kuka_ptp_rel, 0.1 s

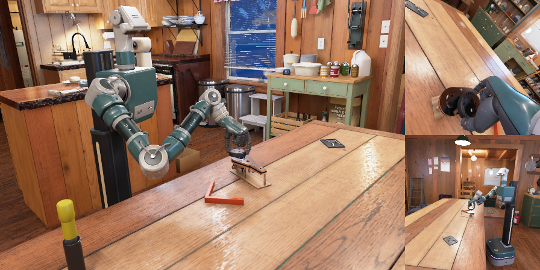R joints 50 14 -53 112 20 -106 52, 516 48 112, 1 -4 -100, 99 11 1, 40, tips 15 9 124, 14 84 125, 7 45 63, -10 43 56, -22 42 51. Torso joints 605. Base. Camera 968 -1055 558, -46 84 -30, 88 47 -4

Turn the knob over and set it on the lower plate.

PTP_REL {A1 0.02, A2 -0.20, A3 -0.12, A4 -0.16, A5 -0.12, A6 0.01, A7 0.07}
GRIP(25.2)
